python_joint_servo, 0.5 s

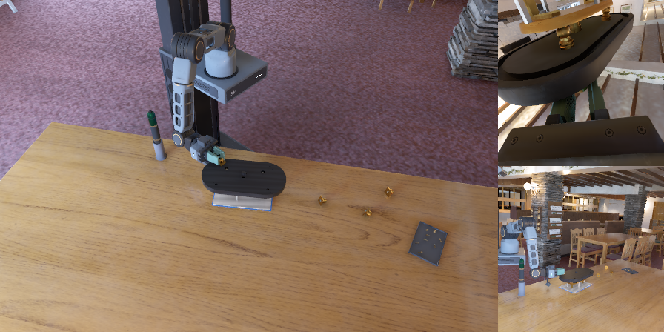R joints 67 65 100 111 86 14, 413 -379 124, 100 4 3, -4 100 0, 20. Torso joints 530. Base. Camera 1105 -1019 1088, -44 52 -73, 75 66 1
arm.servo_j([1.165, 1.129, 1.749, 1.931, 1.502, 0.245])
arm.gripper.move(0.020)
torso.move(0.530)
base.move(0.000, 0.000, 0.000)

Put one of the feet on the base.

arm.servo_j([1.165, 1.131, 1.748, 1.931, 1.502, 0.246])
arm.gripper.move(0.032)
base.move(0.000, 0.000, -0.001)
